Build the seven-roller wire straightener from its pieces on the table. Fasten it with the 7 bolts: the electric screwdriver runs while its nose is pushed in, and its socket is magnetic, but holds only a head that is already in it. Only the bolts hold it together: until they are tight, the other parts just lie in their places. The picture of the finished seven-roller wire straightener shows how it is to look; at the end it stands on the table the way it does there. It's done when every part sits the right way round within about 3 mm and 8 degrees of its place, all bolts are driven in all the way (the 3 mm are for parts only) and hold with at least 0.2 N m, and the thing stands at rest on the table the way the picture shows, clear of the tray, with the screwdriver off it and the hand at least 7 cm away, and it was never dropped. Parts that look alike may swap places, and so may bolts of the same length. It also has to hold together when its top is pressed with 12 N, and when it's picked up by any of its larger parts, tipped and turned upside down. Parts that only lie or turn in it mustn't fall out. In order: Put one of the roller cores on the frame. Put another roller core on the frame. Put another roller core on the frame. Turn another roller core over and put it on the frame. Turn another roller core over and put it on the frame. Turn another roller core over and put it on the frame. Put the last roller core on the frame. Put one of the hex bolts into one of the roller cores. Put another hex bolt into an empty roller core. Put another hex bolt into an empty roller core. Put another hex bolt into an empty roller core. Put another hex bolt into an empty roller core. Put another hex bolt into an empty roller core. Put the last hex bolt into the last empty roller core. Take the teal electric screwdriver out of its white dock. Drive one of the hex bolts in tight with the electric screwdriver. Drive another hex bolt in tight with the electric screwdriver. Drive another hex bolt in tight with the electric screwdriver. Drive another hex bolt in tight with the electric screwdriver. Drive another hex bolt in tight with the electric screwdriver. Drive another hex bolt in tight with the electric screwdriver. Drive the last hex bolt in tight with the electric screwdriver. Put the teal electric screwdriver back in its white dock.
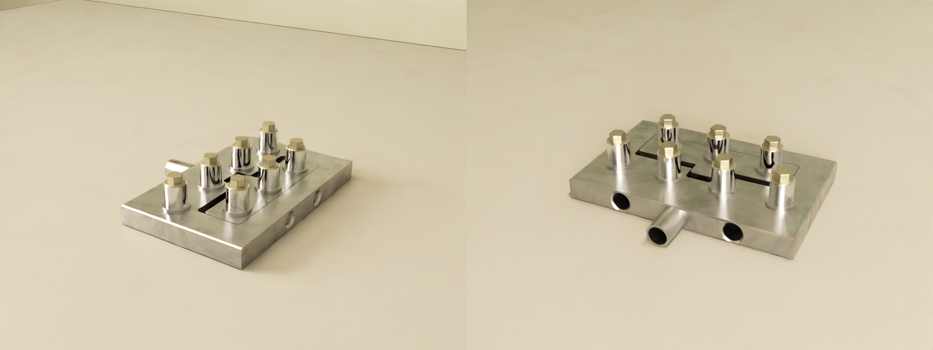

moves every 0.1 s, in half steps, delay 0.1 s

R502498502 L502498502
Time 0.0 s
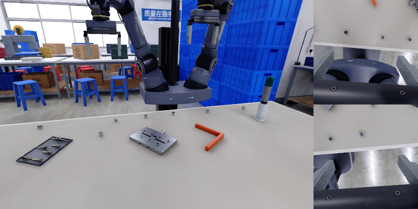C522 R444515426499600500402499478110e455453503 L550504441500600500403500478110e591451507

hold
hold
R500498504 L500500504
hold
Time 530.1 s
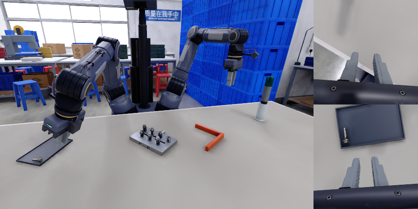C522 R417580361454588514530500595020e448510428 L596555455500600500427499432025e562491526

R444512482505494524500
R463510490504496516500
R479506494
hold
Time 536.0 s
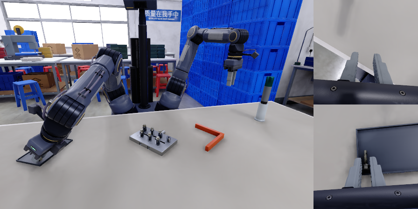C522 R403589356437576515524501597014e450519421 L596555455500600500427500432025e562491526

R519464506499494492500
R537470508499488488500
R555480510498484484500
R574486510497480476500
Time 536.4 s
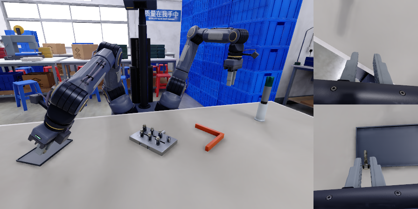C522 R409582357441580511518501598014e450514425 L596555455500600500427500432025e562491526

R588490512497476470500
R598490515498472468500
R603492516498472468500
R605490518500472466500
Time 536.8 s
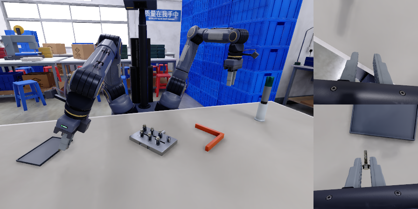C522 R428580360458591500501500600014e449506433 L596555455500600500427500432025e562491526

R605490520504472465500
R605488522506472465500
R607488524506470467500
R607486524508470467500
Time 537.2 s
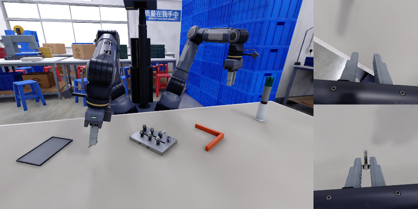C522 R450578364481598496480500598014e446501439 L596555455500600500427500432025e562491526

R605486524510472469500
R603486524512472468500
R606488528512472468500
R604490526514472468500
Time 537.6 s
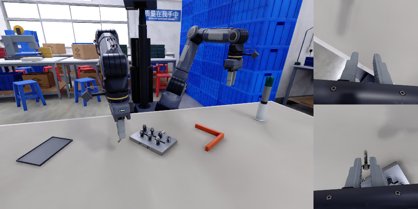C522 R472575369504600502460500592014e445500439 L596555455500600500427499432025e562491526

R606490526517472470500
R605490524517472472500
R600494525517472474500
R583500523516476478500
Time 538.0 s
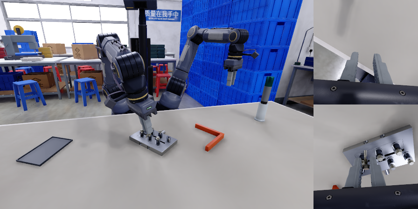C522 R494574374522596516442500582014e448504434 L596555455500600500427499432025e562491526

R560506517514482482500
R538506512509490489500
R519504508505494493500
hold
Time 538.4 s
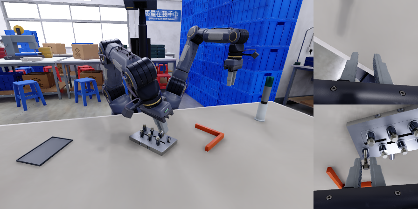C522 R506575376530592527433500574014e452511429 L596555455500600500427499432025e562491526

hold
hold
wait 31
R500498502
R503500506
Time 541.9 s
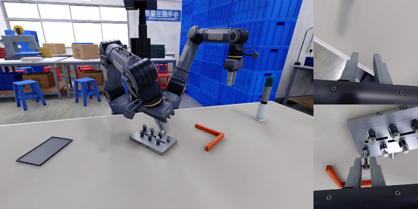C522 R506575377530591528432500574014e452511428 L596555455500600500427499432025e562491526

R505500509
R507500511
R507500509
R505502509
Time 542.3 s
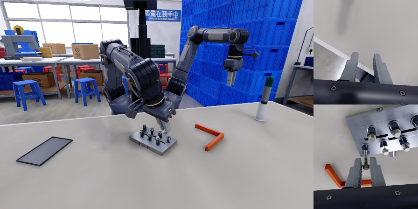C522 R508575378530591528432500574014e452511429 L596555455500600500427499432025e562491526

R505502509
R507502509
R507502507
R505502507
